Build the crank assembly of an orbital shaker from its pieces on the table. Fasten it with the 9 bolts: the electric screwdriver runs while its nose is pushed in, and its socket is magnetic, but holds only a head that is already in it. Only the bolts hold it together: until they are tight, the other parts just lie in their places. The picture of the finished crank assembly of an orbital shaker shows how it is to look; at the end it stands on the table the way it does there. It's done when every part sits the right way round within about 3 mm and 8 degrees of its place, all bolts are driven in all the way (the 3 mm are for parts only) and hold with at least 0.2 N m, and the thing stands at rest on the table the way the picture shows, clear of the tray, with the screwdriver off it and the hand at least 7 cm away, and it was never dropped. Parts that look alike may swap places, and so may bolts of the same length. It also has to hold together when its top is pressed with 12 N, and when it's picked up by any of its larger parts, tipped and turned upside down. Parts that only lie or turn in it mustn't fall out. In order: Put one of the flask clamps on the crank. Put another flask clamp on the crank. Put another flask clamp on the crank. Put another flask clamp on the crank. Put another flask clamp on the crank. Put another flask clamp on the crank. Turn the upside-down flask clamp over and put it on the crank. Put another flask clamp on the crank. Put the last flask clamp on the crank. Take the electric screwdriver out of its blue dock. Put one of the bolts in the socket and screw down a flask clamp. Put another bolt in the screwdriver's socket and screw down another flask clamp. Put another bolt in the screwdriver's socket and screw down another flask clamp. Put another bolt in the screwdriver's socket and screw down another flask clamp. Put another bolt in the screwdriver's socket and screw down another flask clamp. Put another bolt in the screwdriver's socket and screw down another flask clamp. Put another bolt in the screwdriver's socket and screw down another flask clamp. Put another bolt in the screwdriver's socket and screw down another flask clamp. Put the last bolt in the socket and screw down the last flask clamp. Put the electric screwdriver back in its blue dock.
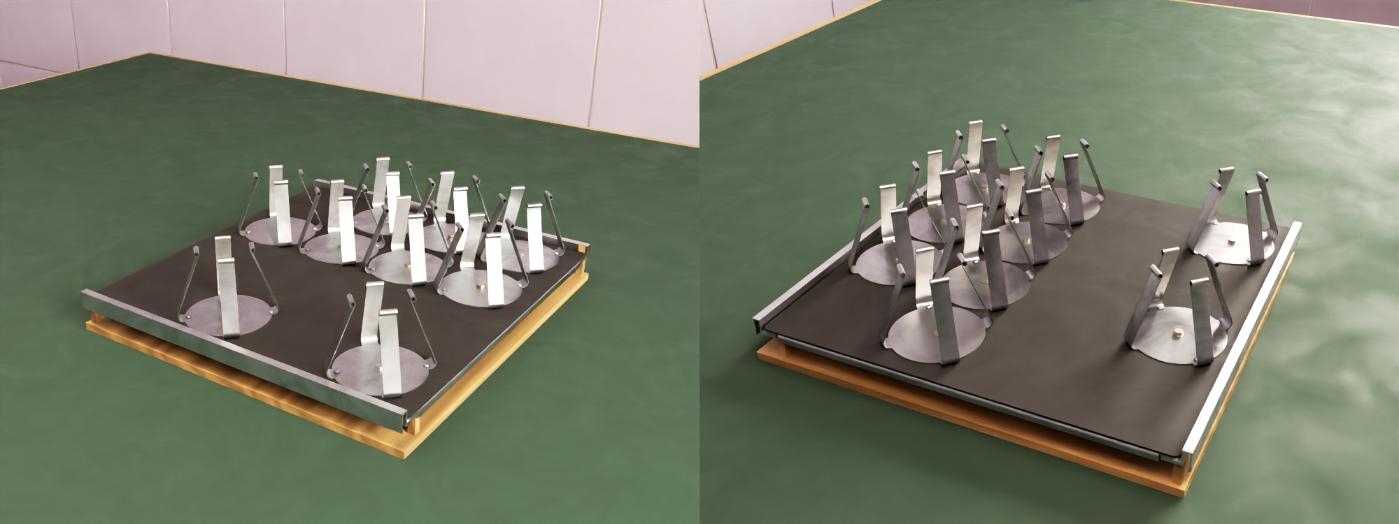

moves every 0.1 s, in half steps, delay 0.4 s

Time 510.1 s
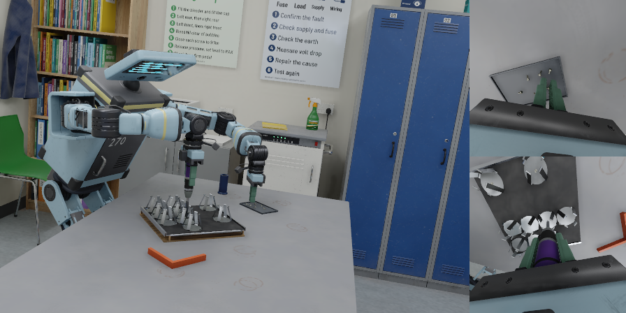C512 R477627694501600500545500410033e408574659 L541665789500600501480499598007e502591852

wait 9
R500500500 L498502502
R500502500 L496506502
R498506500 L492510501
R498508500 L490514499
R500508500 L492514499
R502506502 L494510499500498500500
R500504502 L496508500
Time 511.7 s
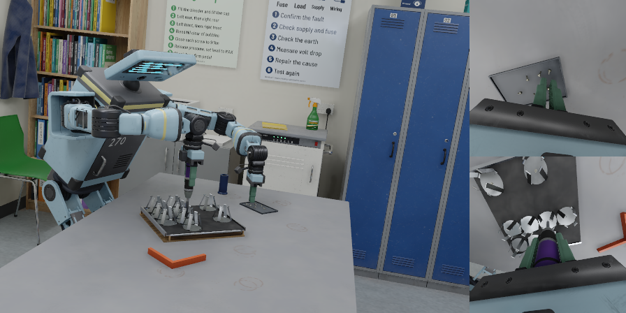C512 R477627694501600500545500410033e408574659 L541665789500600501480499598007e502591852

R496502502 L498508500
R496500500 L500506500
R498498498 L500504500
R502498496
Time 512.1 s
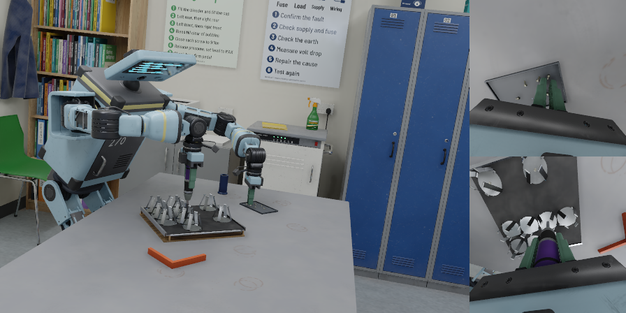C512 R477629694501600500545500410033e408575659 L539668789500600501479499598007e502592853

R504498496
R504498502
R502500504
R498500504
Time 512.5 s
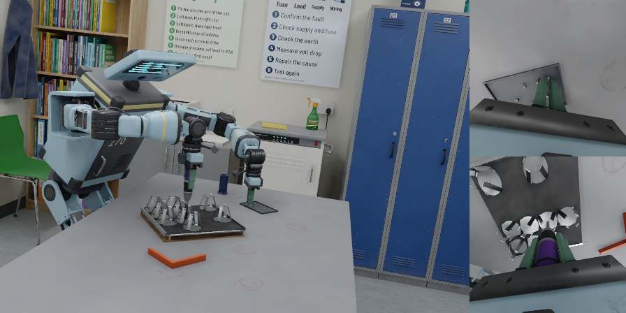C512 R477630694501600500545500411033e408575658 L539669789500600501479499598007e502592853

R496502502
R496502498
R498500496
R502498496
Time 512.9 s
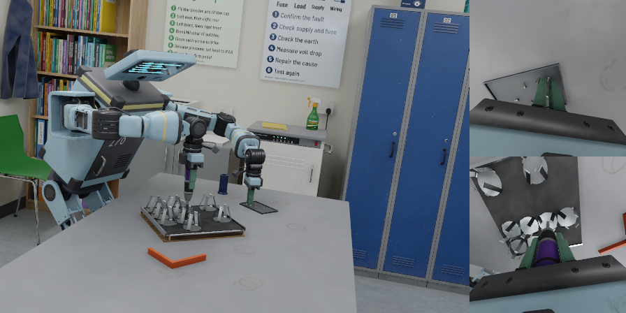C512 R477630694501600500545500410033e408575659 L539669789500600501479499598007e502592853

R506500499
R504500502
R502500504
R500500504
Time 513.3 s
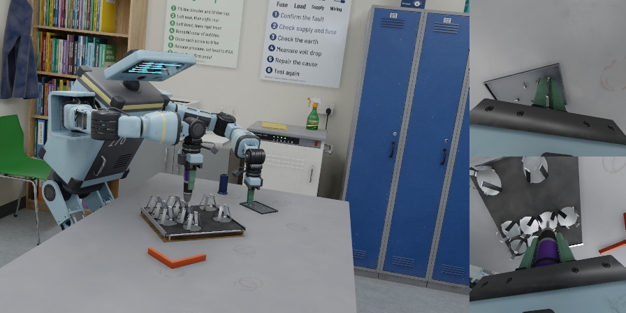C512 R476631694501600500545500411033e408576658 L539669789500600501479499598007e502592853

R498500502
R498500500
R498500498
R500500496
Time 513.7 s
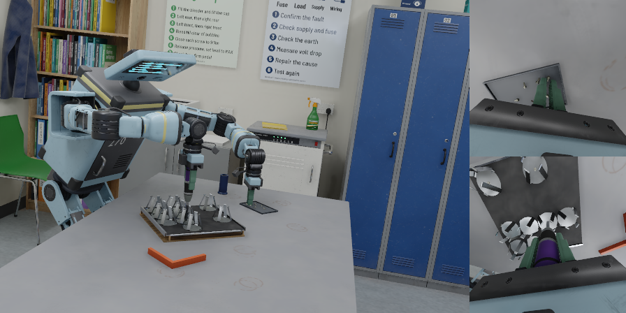C512 R477631694501600500545500410033e408576659 L539669789500600501479499598007e502592853

hold
R500500500
hold
hold
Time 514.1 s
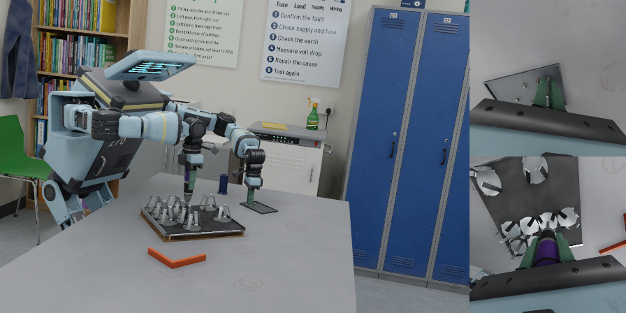C512 R477631694501600500545499411033e408576658 L539669789500600501479499598007e502592853

hold
hold
hold
hold
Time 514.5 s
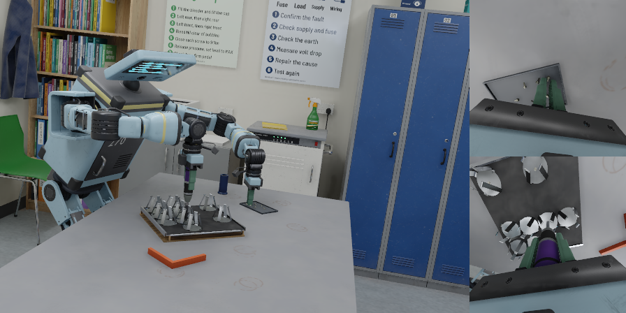C512 R477631694501600500545500410033e408576658 L539669789500600501479499598007e502592853

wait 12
L500504500500500500493
hold
hold
hold
hold
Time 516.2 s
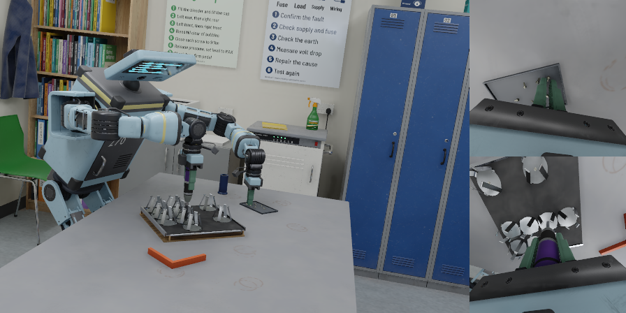C512 R477631694501600500545500410033e408576658 L539669789500600501479499598007e502592853

L500500502
R502502500 L498492502
L498478502500500502500
R500506500 L500464500496498502500
R500508500 L496452496490494503500
R500510502 L491442495483488506500
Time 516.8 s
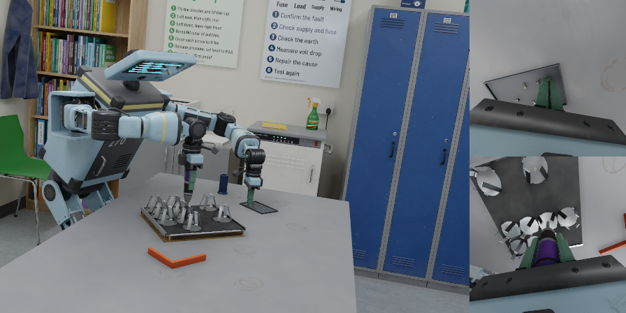C512 R477631694501600500545500410033e408576658 L539669789500600500479500598002e502592853

R500510502 L487430494475480509500
R500510502 L482426496466474514500
R500510502 L474434495462472518500
L466444494459470519500
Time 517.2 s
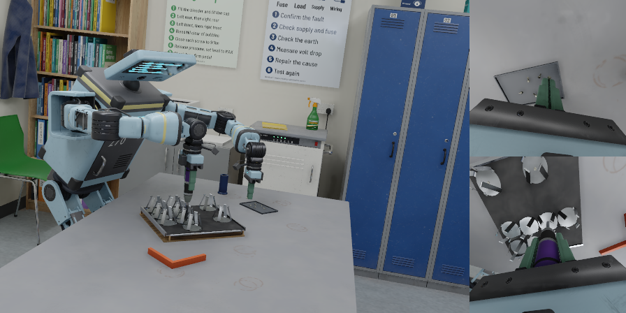C512 R477631694501600500545500410033e408576659 L538660789498600495476504597002e502590856

R498510500 L452460496459470521500e467500573
L438472499459472525500
L425484501459474527500
L417490502460474530500
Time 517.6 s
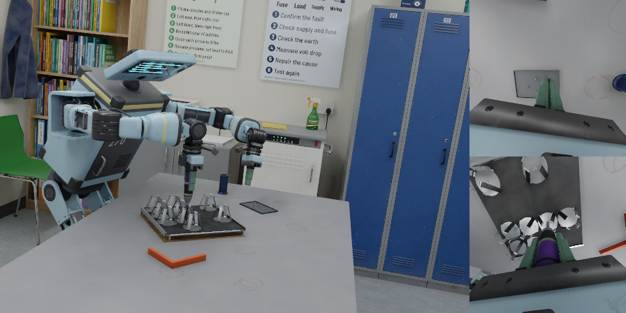C512 R477632694501600499545499410033e408576659 L533646788492595470457524587002e498587868

R498508500 L417492502462476532500
R496508498 L417494502462478534500
L417494506462480536500
R498508498 L416492508462482536500
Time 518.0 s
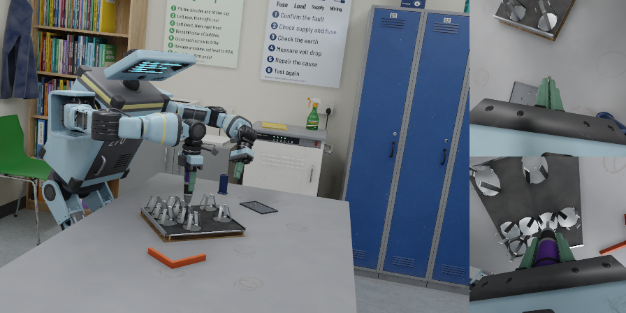C512 R477632694501600500545499411033e408576659 L521640788486582444437536569002e490588884

R498508498 L419490505462486536500
R498510496 L419492503463488538500
L423496507463490540500
L428498510465492540500
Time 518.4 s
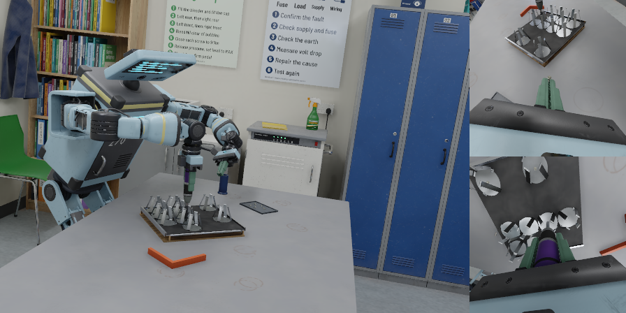C512 R477632694502600500545499411033e407576658 L501638789479555419416533543002e479590898

R500508498 L445504508468494536500
L461510504472496531500
R502510498 L480516502479498522500
L492516499486498515500
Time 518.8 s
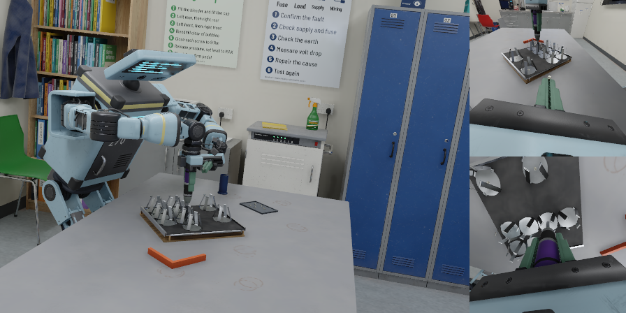C512 R477632694502600501545500411033e407577658 L484636790476524406405516528002e470590905

hold
R500508500 L500504500
L500500500
R502510500
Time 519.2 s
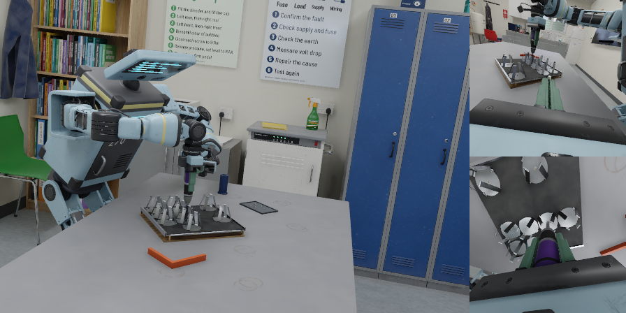C512 R477632694501600501545500411033e408577658 L476639792476501403403502524002e469594905

R502510500
hold
R500508500500502500500
R500510500
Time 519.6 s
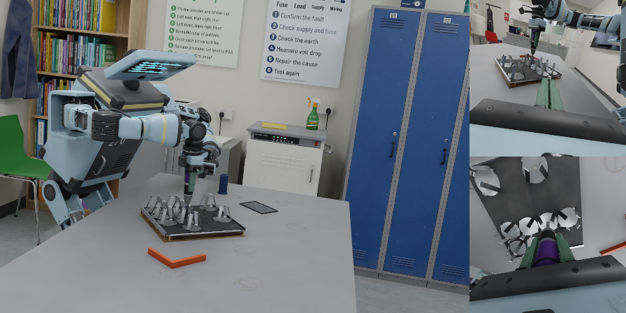C512 R477633694501600500545500410033e408577659 L476639791477499403403500523002e469596905

R498510500
hold
hold
hold
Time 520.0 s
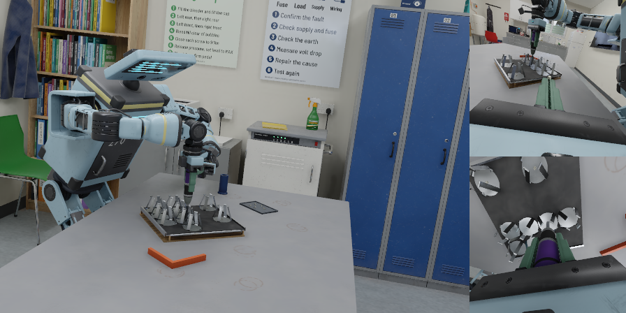C512 R477633694501600500544500410033e408577659 L476639791477499403403500523002e469596905

hold
hold
hold
hold
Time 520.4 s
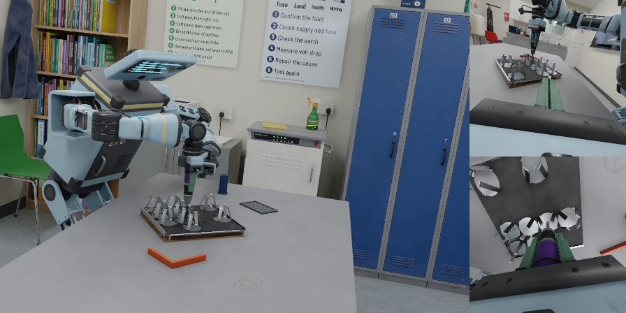C512 R477633694501600500544499410033e408577659 L476639791477499403403500523002e469596905

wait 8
L500500496
R500506500 L497500488
R500502500 L493498475
R500494500 L489498456
R500486502 L485498440
R500474502 L482498427
R500454502 L482500427e529544459
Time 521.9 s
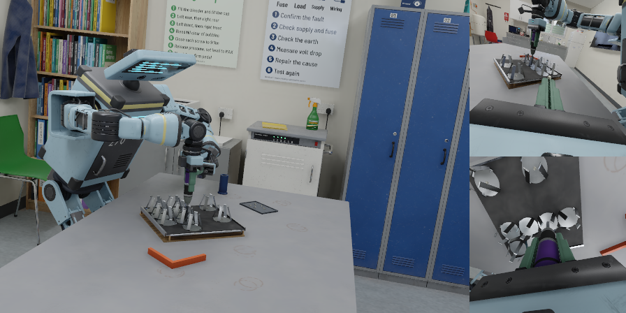C512 R477632694501600500544500410033e408577659 L476639790477499403403500523002e469596905

R502442500 L485502440
R504438502 L487502452
R501434510500502500500 L494500469
R495440522500506500500 L496502483
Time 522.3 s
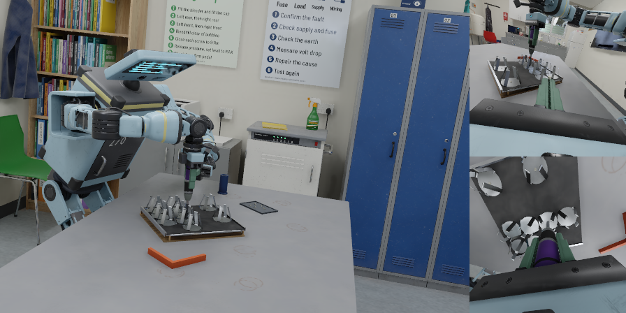C512 R477628694500600500544500410033e408575659 L473639776477499403403500523002e473604899

R493450541500512500500
R493462560500518500500
R491472577500522500500
R490478589500526500500
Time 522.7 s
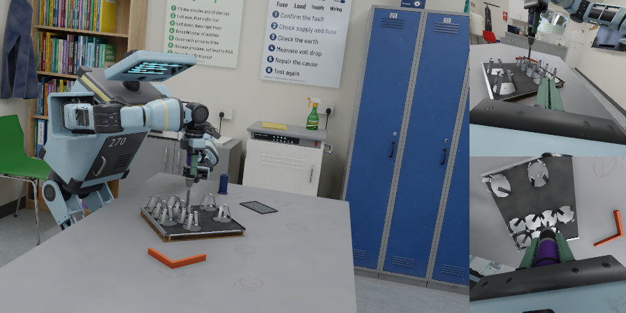C512 R477615695500600500543500410033e409570660 L470639767477499403403500523002e477611892

R491482596500526500500
R493484598500526500500e537474543
R492486600500526500500
R490484600500526500500 L500500500
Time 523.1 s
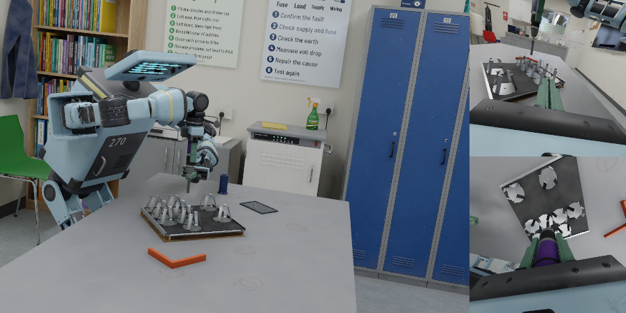C512 R475608709501600500530500405033e413565664 L470639767477500403403500523002e477612892

R490486600500526500500
R490480602500528500500
R484478601500528500500
R481480598502526500500
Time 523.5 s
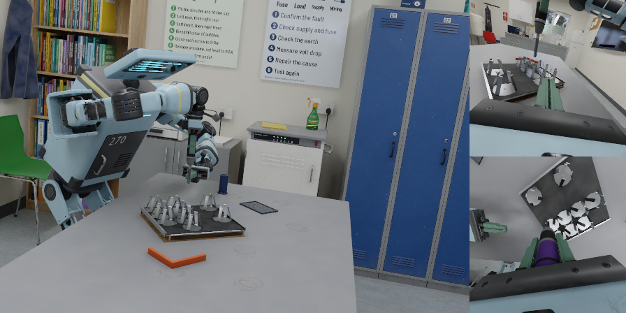C512 R474605731501600500510500401033e421560673 L470639767477499403403500523002e477611891

R486484585500522498500e521474559
R494490568500518500500
R500490548500514500500
R501492530502510500500
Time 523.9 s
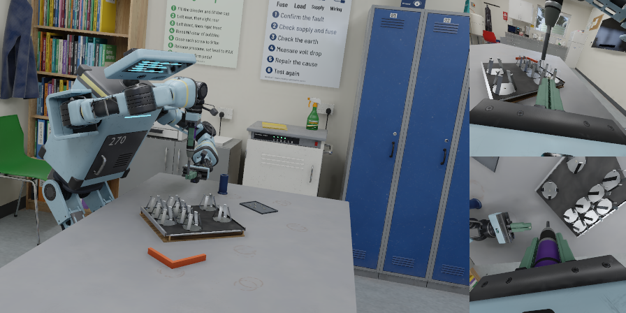C512 R471601753501600500490500401033e429555686 L470639767477499403403500523002e477611891

R500496514
R500498504
hold
hold
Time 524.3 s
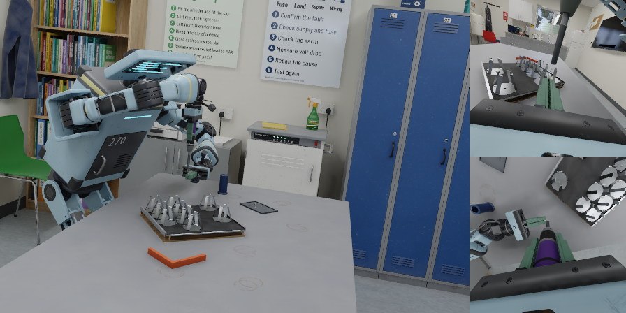C512 R470599766501600500478500403033e433551698 L470639767477499403403500523002e477611891

hold
L500500500500502502509
hold
L500500500500500500509
hold
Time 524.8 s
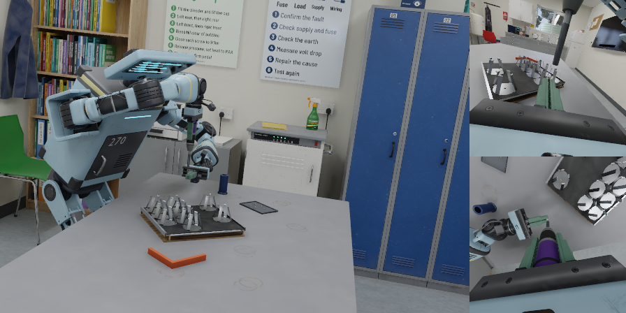C512 R470599767501600501476501403033e434551699 L470639767477499403403500523002e477611891

L500500500500500500509
L500500500
hold
hold
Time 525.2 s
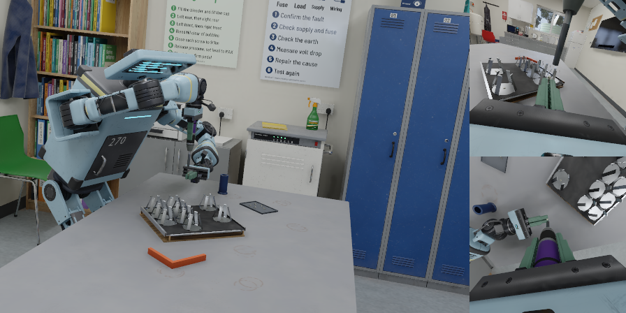C512 R470599767501600501477501403033e434551699 L470639767476499403403500524002e478611891

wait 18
R500502500
R502506502
R502514504
R502518504
R502516502
R502512502
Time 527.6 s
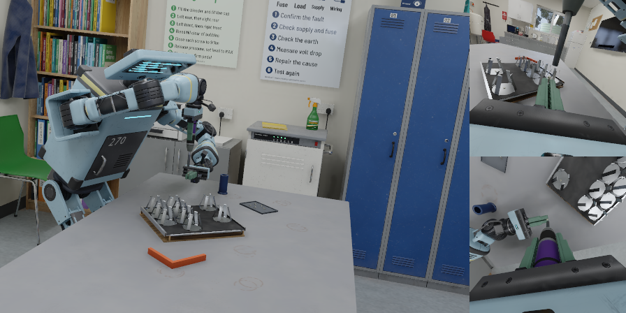C512 R470599767501600501476501403033e434551699 L470639767476499403403500524002e478611891

R500510500
R500506500
R500504500
R500504500
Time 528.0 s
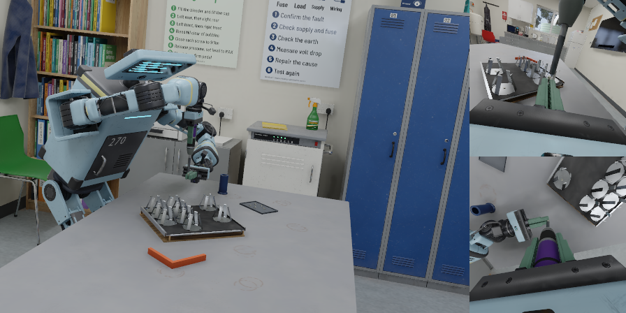C512 R470603768501600501476501403033e435553699 L470639767476499403403500524002e478611891

R500504500
R500504500 L500498500498500500509
hold
R500502502
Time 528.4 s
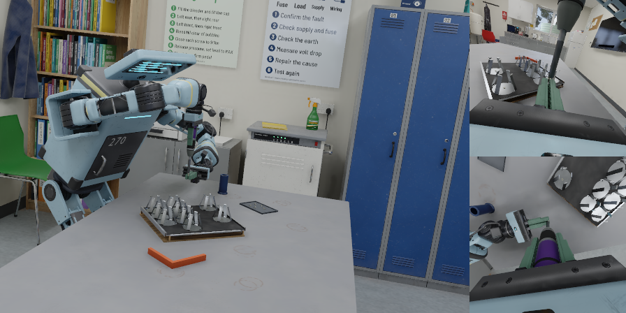C512 R470605768501600501476501403033e435554699 L470639767476499403403500524003e478611891

hold
hold
hold
hold
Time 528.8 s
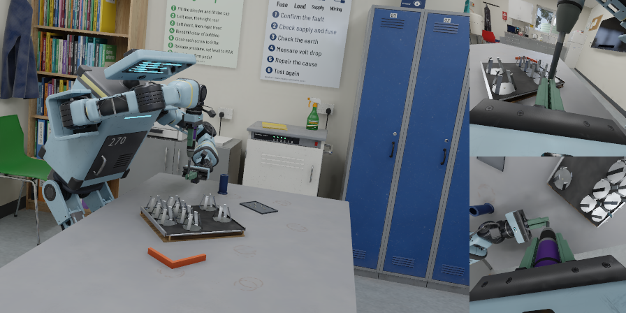C512 R470605768501600501476501403033e435554699 L470640767476499403403500524003e477611891

hold
hold
hold
hold
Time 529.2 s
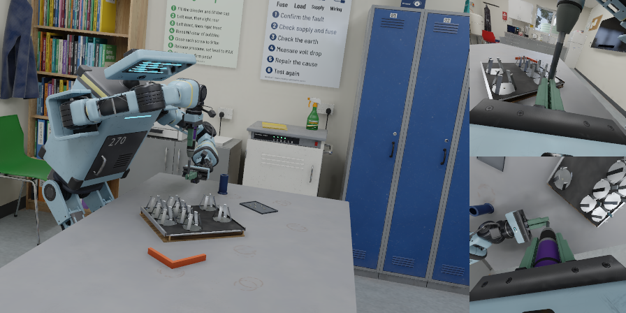C512 R470605768500600500476500403033e435554699 L470639767476499403403500524003e477611891

hold
hold
hold
L500498500500500500490
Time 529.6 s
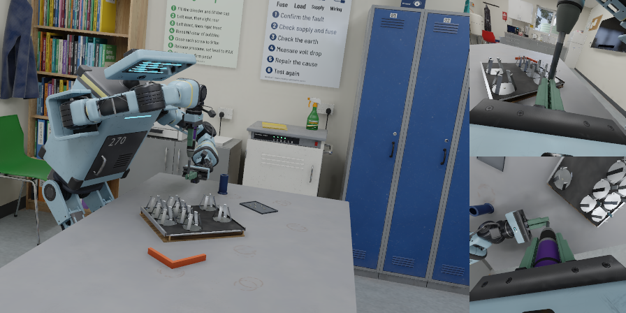C512 R470605768500600500476500403033e435554699 L470639767476499403403500524003e477611891

R500502500
hold
R502500498500498500500
R504500498
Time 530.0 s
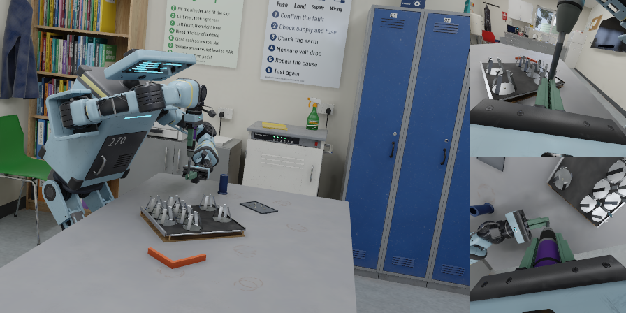C512 R470605768501600500477500403033e435554699 L470639767476499403403500524003e477611891

R504500496500494498500
R505500495500492498500 L498498500
R500500496500492500500
R496500498500492500500
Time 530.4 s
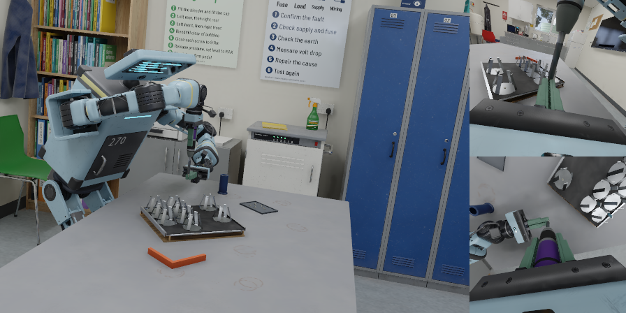C512 R471605768500600500477501403033e435554699 L470639767476499403403500524002e477611891

R494502499500490500500
R496502504500490500500
R498500504500490500500
R502498504500490500500
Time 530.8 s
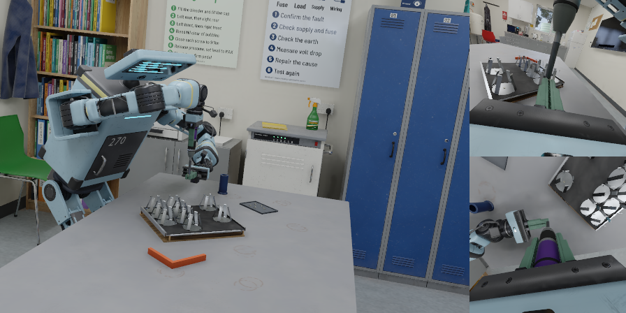C512 R471605767501600501483501402033e435555699 L470639767476499403403500524002e477611891

R504500502500492500500
R504500500500492500500
R504500498502490498500
R500500496502490498500
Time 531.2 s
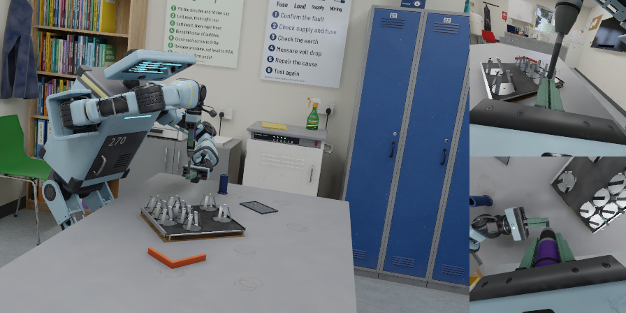C512 R471605768501600500490500400033e435555699 L470639767476499403403500524002e477611891

R500502498500492498500
R498502500498492498500
R500500502498490498500
R500500502500490498500
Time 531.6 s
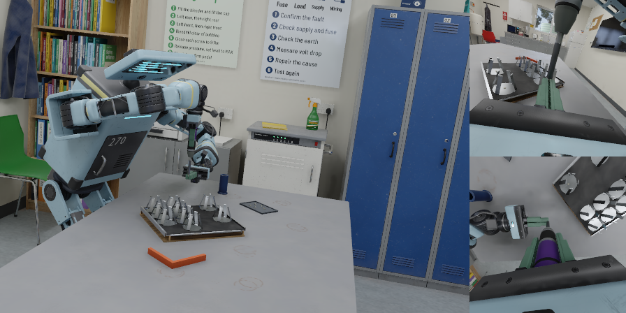C512 R471605767500600501497501400033e436556699 L470639767476499403403500524002e477611891

R500500502500492500500
R502500500500492500500
R502500500500490500500
R502500498500490498500
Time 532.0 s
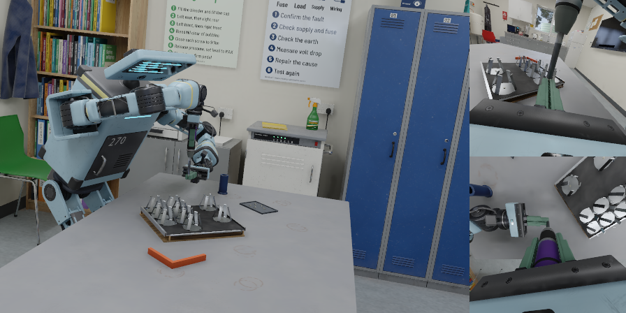C512 R471605767501600500504500400033e436556699 L470639767476499403403500524002e477611891

R500500498500490498500
R500500500500490498500
R500502500500476498500
R500500502500458498500 L500500500
